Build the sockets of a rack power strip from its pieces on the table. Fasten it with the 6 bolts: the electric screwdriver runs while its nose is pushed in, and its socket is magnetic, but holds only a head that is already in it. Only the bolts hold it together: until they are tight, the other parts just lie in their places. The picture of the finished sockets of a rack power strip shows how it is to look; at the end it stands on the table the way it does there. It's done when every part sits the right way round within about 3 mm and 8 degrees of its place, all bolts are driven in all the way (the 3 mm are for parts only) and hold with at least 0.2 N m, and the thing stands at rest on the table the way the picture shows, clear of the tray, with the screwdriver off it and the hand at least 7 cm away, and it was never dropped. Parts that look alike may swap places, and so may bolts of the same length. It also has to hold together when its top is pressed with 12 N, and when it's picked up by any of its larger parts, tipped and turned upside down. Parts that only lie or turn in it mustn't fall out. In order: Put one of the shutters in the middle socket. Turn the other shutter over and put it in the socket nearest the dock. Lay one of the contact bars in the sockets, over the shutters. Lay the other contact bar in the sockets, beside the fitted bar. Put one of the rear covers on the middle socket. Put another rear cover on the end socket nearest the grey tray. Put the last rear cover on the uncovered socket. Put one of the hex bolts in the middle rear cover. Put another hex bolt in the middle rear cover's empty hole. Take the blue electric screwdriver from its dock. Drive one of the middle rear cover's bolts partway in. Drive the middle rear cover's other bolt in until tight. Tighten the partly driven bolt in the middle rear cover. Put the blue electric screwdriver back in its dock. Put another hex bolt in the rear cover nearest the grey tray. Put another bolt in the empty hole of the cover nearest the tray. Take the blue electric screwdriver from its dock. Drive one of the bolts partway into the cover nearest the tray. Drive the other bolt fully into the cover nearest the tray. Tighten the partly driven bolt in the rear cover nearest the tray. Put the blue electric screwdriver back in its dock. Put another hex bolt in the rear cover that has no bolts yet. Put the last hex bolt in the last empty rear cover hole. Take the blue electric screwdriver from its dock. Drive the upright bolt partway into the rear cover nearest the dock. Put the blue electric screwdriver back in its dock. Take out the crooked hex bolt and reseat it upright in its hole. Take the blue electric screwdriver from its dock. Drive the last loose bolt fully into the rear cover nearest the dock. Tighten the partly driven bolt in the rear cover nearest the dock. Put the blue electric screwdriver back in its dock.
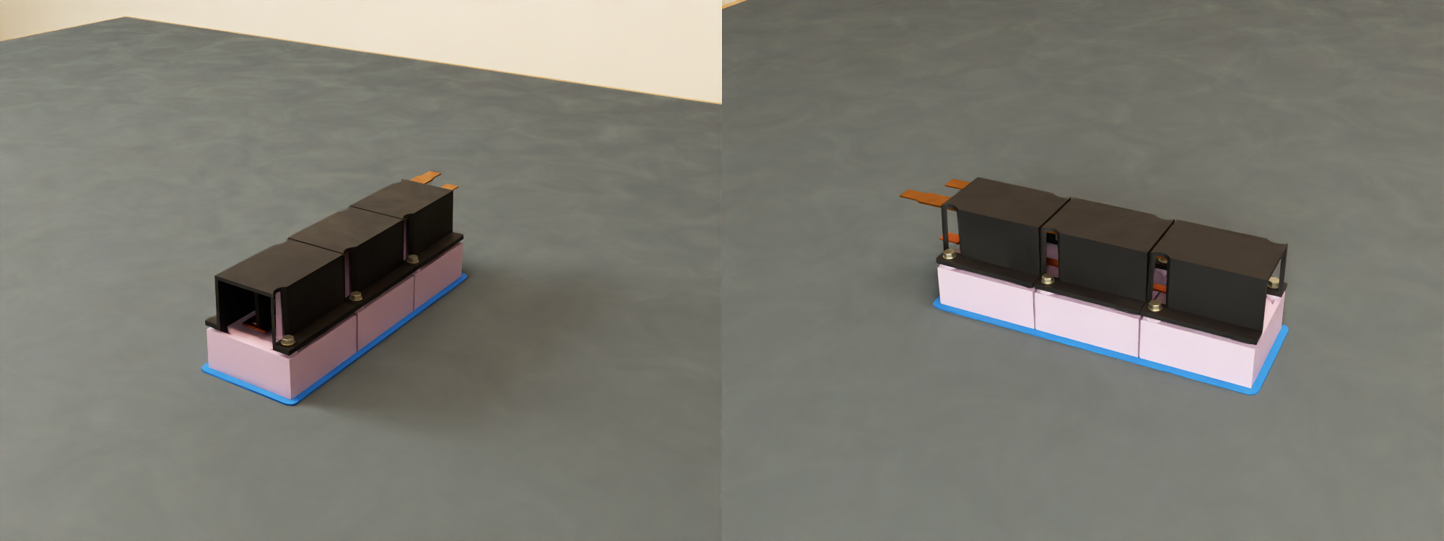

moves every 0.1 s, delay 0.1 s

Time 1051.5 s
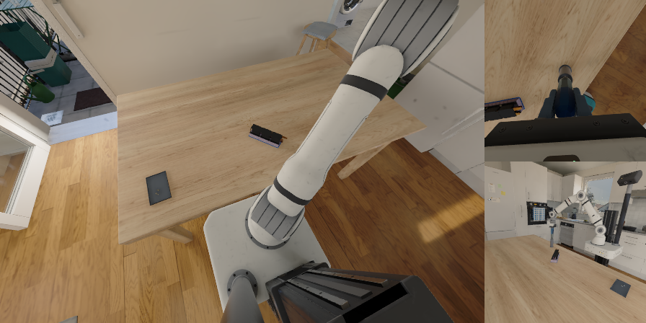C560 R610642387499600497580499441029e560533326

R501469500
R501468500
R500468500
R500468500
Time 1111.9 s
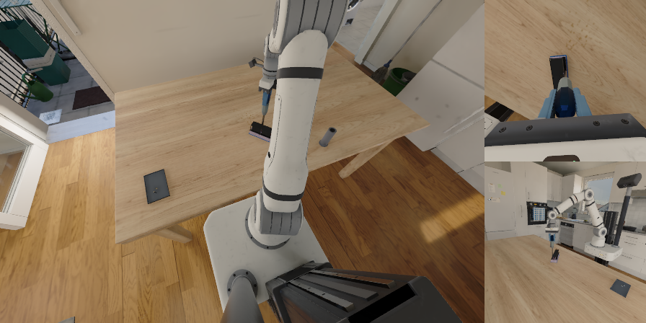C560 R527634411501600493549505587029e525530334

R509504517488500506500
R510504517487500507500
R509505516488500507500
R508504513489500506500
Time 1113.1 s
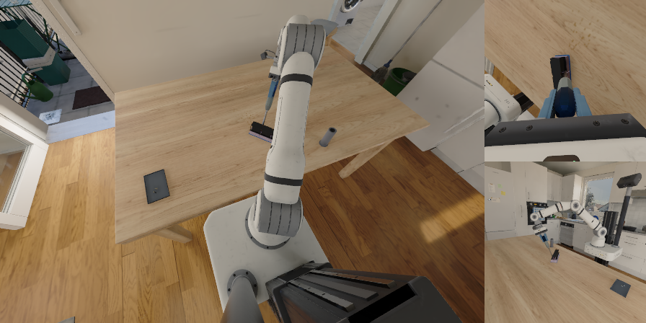C560 R534636424484591462546541579029e534553358

R500499500499500500500
hold
hold
R500498499
hold
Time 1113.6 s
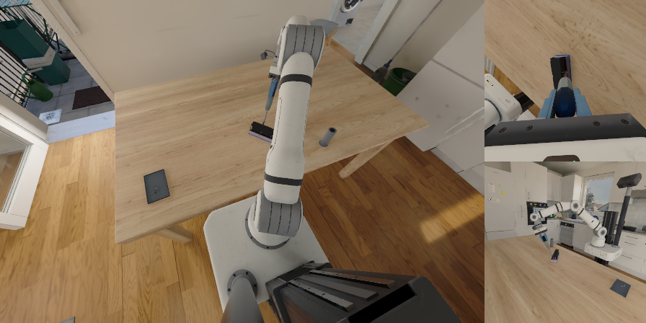C560 R534636424484591461546541579029e534554359

hold
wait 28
R500498499501500500500
hold
R500495498503500499500
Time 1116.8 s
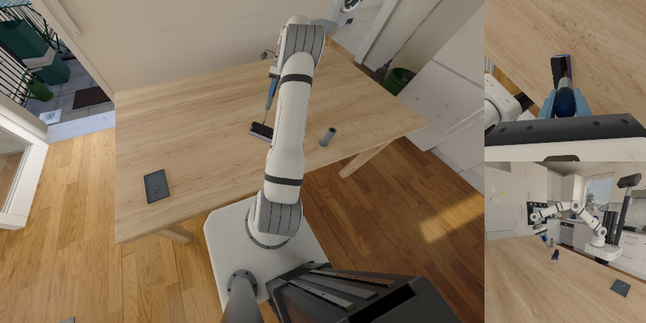C560 R534636424484591462546541579029e534553358

R499493496505500497500
R497489493506500496500
R495486491508500496500
R494484490509500495500
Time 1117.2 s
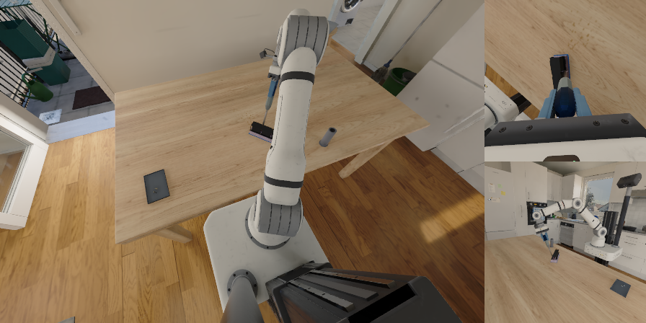C560 R533633423488594468547534581029e532547354

R493482488509500495500
R492481487509500495500
R491482486509500495500
R489485484508500496500
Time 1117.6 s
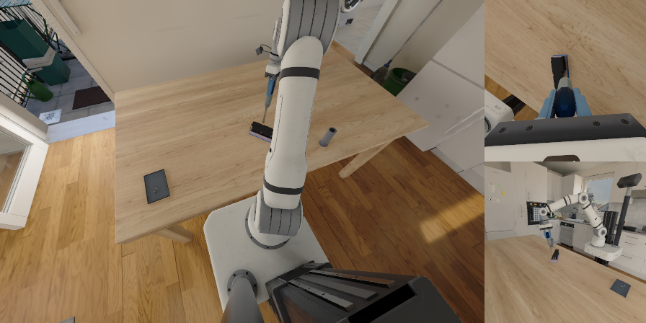C560 R530627418495598481549519585029e529536342

R484489483507500497500
R481494484505500497500
R478497483504499497500
R476498483503500498500
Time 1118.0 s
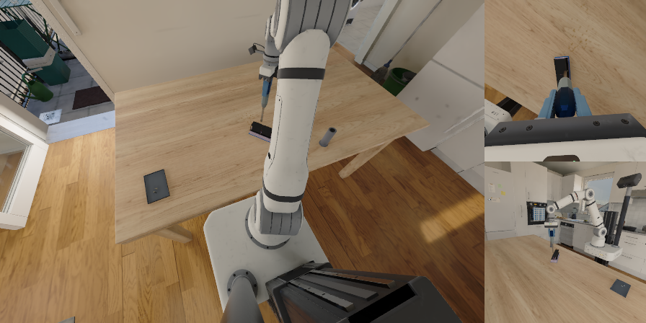C560 R524623411500600492550507587029e524527330

R475498485503500499500
R476499486503500499500
R478502487502500499500
R483506489502500499500
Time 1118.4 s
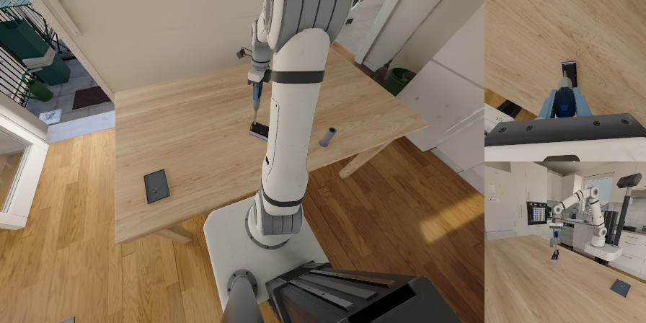C560 R514623405503600497549501587029e520523323

R490512494
R496514498
R499514500500500500500
R500511501
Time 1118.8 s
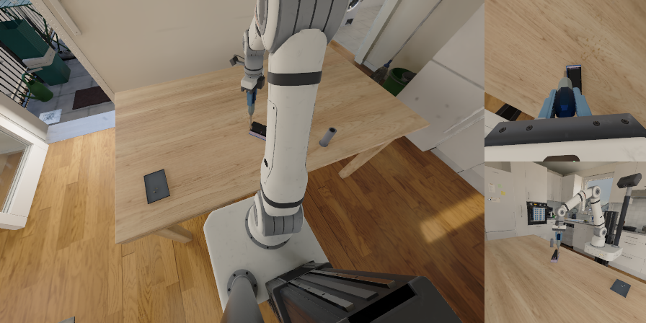C560 R509627402504600499549499587029e518523322

R501508501
R501504501
hold
hold
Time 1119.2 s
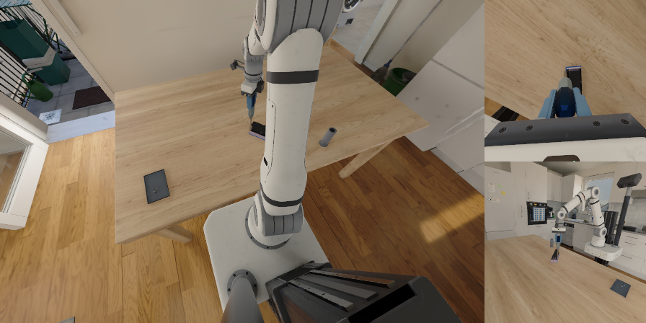C560 R509631402504600499549499587029e518524324

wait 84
R501500501
R502502504501501499500
R503503506
hold
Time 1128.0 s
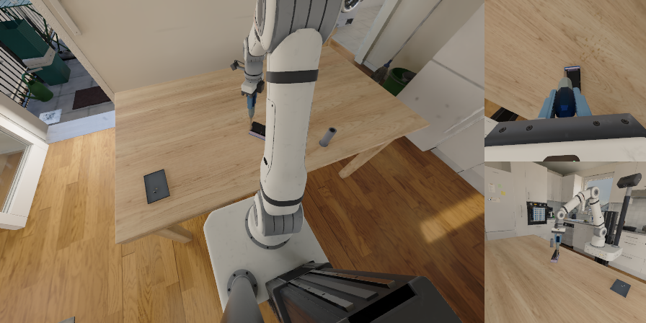C560 R509632403505600500550498586029e518524324

hold
hold
hold
hold
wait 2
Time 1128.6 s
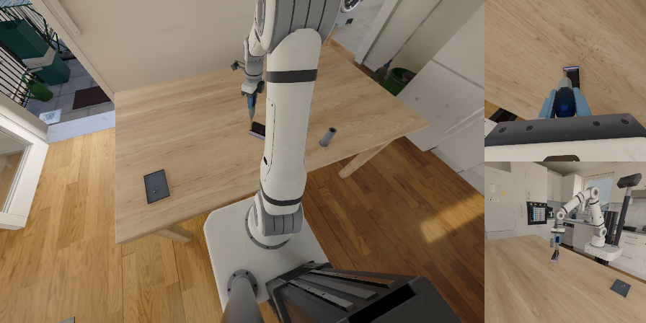C560 R510632404505600500550498586029e518524325

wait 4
R500499500
R500499501
R500499502499500500500
hold
hold
hold
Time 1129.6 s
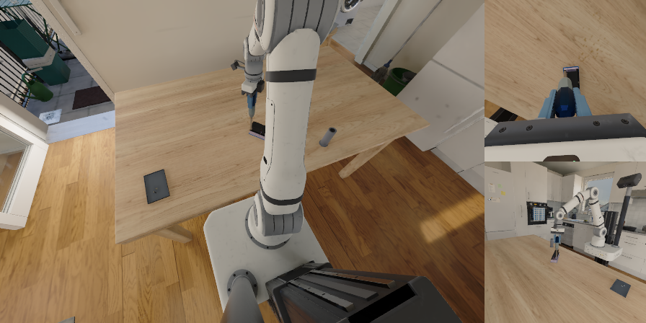C560 R510632405505600499550499587029e518525326

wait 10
R502500500500500501500
R503502501499500502500
hold
hold
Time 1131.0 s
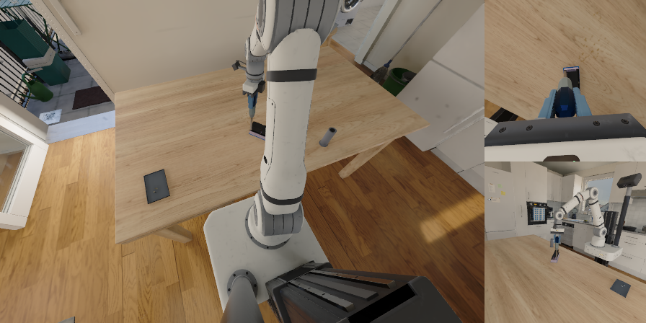C560 R510633405503600498550500587029e518525327

hold
hold
hold
hold
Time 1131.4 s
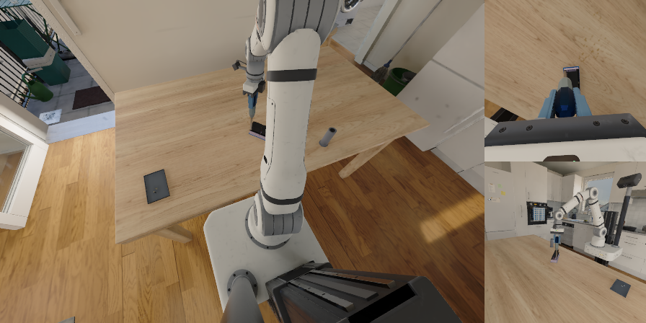C560 R510633405503600498550500587029e518525327

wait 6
R500500500
R500503500
R500507500e500507500
R500509500
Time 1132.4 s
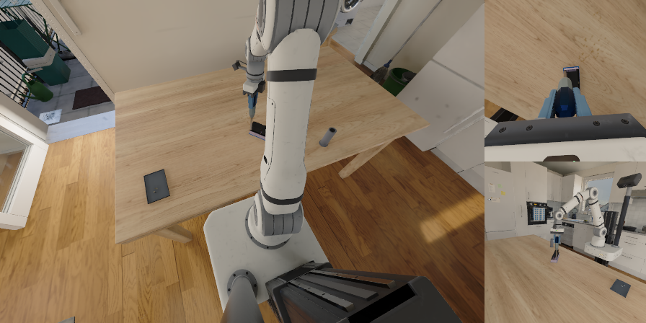C560 R510633405503600498550500587029e518525327

R500507500
hold
hold
hold
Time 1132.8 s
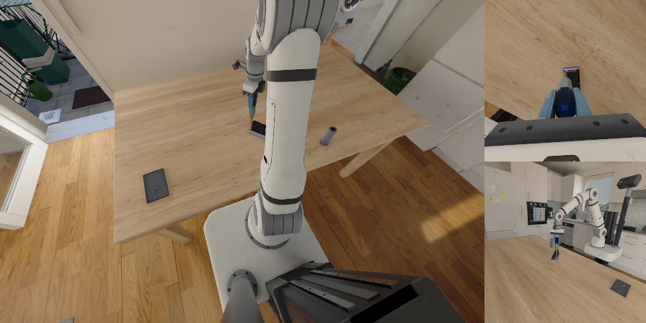C560 R510633405503600498550500587029e518525327

hold
hold
hold
hold
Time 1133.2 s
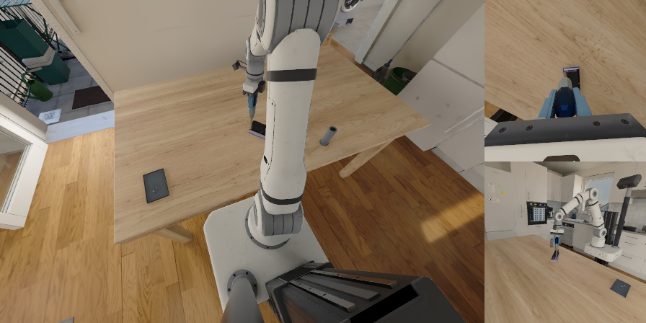C560 R510633405503600498550500587029e518525327

hold
hold
hold
hold
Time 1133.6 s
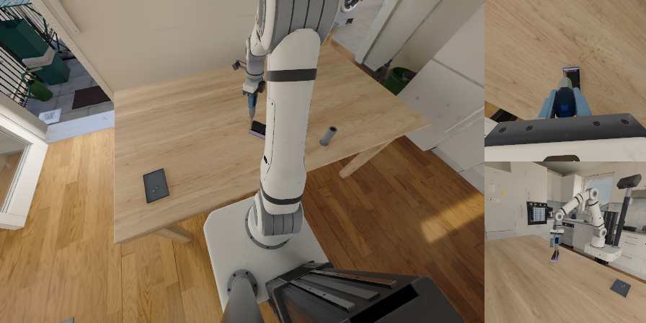C560 R510633405503600498550500587029e518525327

hold
hold
hold
hold
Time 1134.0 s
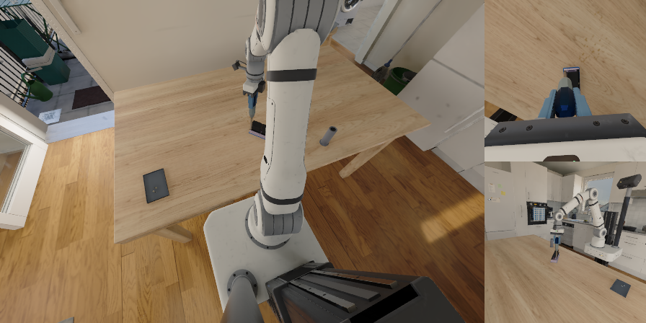C560 R510633405503600498549500587029e518525327

hold
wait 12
R500503500
R500501499501500499500
R497500497502500497500
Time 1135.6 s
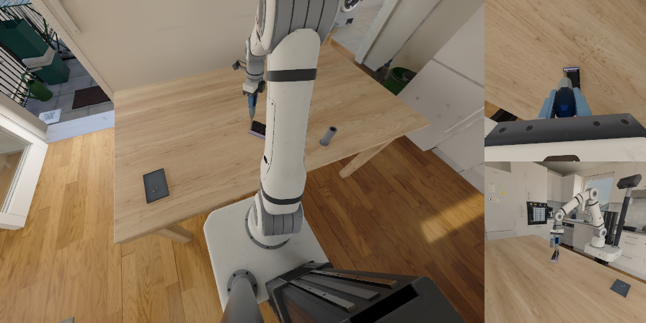C560 R510633405503600498550500587029e518525327

R494500495504500495500
R490501492505500492500
R487502489507500490500
R485504488508500488500
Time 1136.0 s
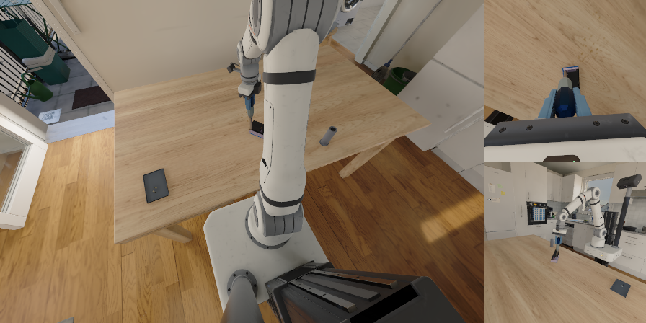C560 R507633402512599504550490586029e516524324

R484505487508500488500
R485506488508500489500
R486506488508500489500
R488504490506500491500
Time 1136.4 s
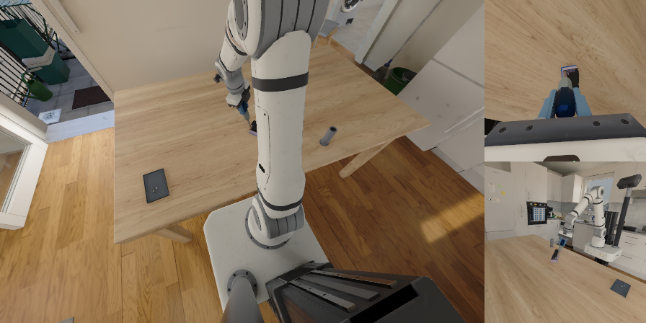C560 R500634397529594518546470583029e510521318

R491502493504500494500
R495499495502500497500
R497496497
R498496499
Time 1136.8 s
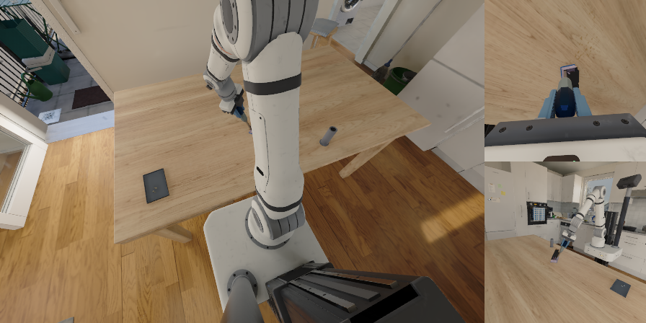C560 R497635394537590523544462582029e507521316

R499497500
hold
R500498500
R500498500501500499500
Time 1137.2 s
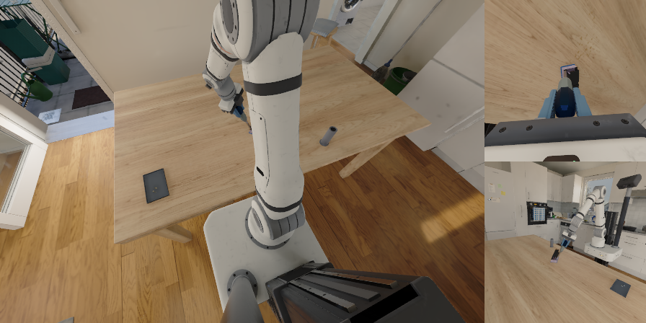C560 R496634394536590523544462582029e507521315

hold
hold
hold
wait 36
R501497500499500501500
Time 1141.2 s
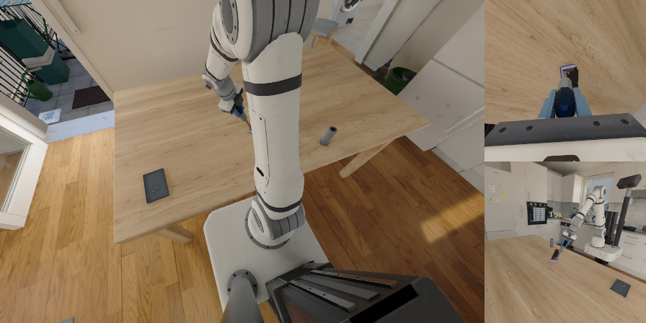C560 R496634394537590523543461581029e506521315

R503495501498500502500
R505493502497500504500
R506490503496500506500
R508486504496500507500
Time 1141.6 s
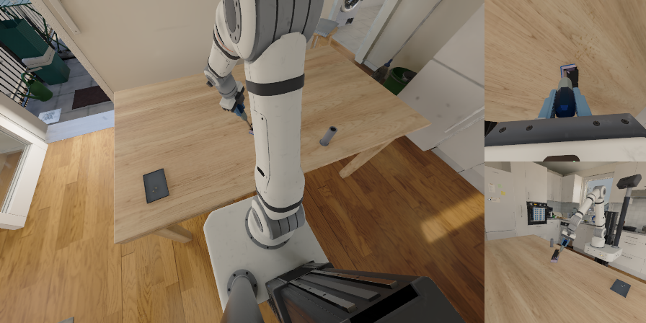C560 R497633395534592521544465582029e508520314

R511483504496500508500
R512481504496499509500
R514479505496500509500
R516480505496501509500
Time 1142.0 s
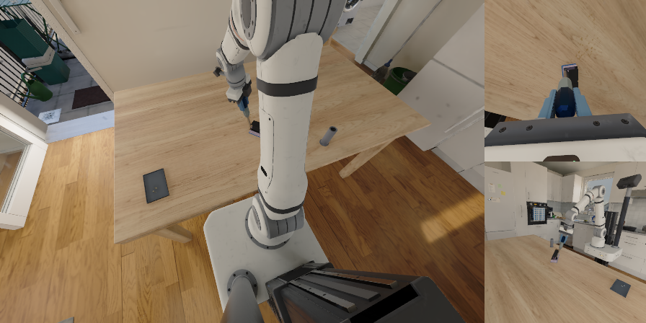C560 R501626396522596515548476585029e513519312

R520482504496504508500
R527484501497509507500
R535486499499514505500
R543489496500518503500
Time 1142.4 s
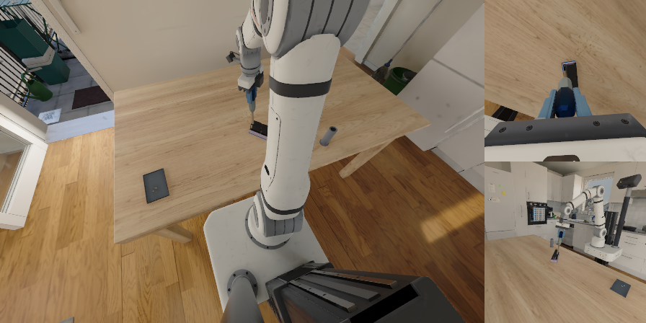C560 R510619398511599508555487582029e518518310

R547490495500521502500
R548492493499523501500
R548493493499524501500
R548493494500524501500
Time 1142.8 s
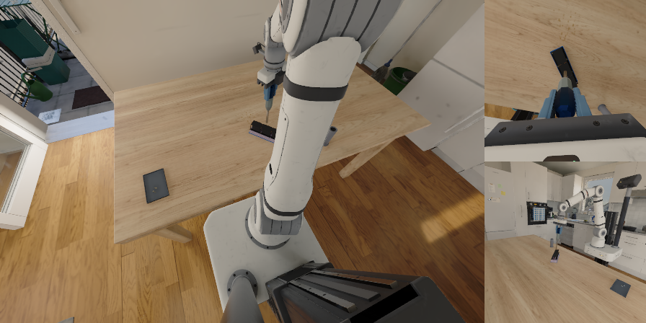C560 R530615396509600505577490562029e524517308

R549493495500523501500
R549493495500523501500
R549493495500524501500
R548493494500524501500
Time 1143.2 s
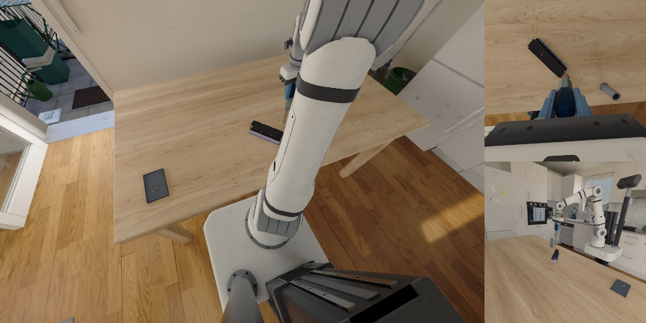C560 R551612394507600502594492533029e529517307

R548493494500523501500
R548493494499523501500
R549493494499524502500
R551494494500524501500
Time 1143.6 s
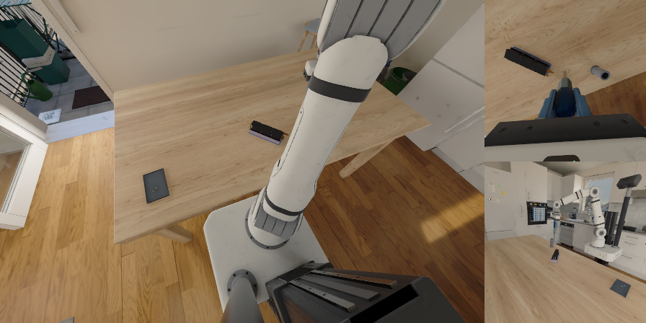C560 R571610392505600499600495498029e535518309

R551494493500523501500
R550494493500523501500
R547493494500522501500
R543493496500520501500
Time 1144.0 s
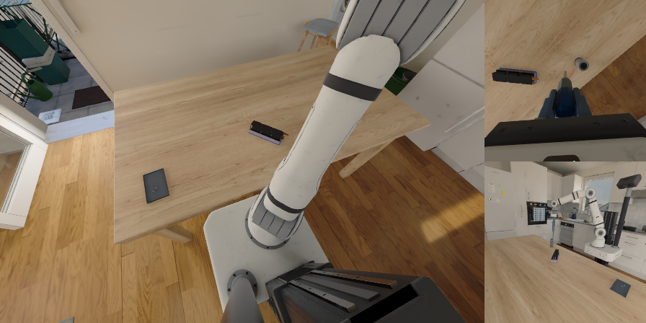C560 R593607389502600497593497464029e544521312

R535494497500517501500
R524496499500512500500
R513497499500507500500
hold
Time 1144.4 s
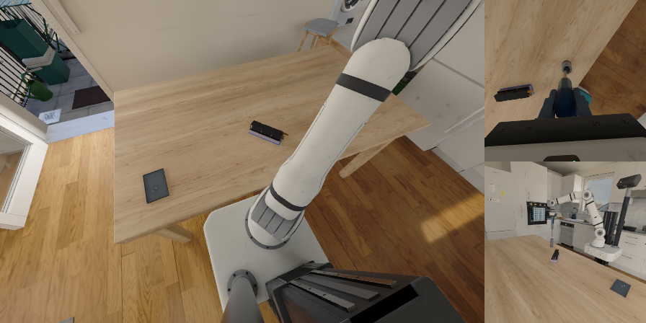C560 R609605387500600497582499442029e551524315

hold
hold
hold
hold
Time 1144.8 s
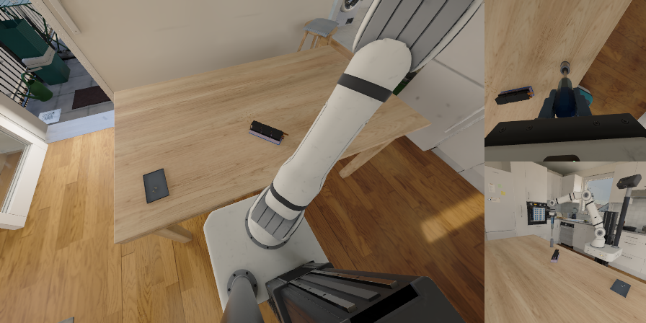C560 R610605387499600497580499440029e552525315

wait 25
R500500500
R499502499
R499507499
R500511499
R501518500
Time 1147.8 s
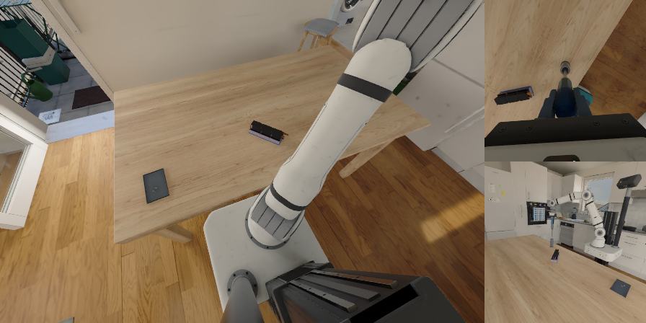C560 R610607387499600497580499440029e552525316

R500523499
R499528499
R499532500
R499533500
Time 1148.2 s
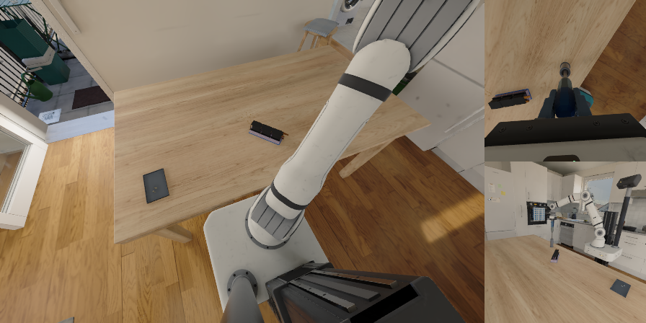C560 R610616387499600497580499440029e554526317

R499531500
R499526499
R500520500
R500513499
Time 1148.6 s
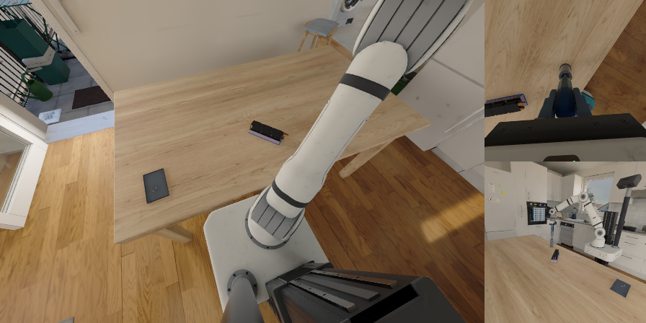C560 R609630387499600497580499440029e557529321

R500507499
R500502500
R500500500
hold
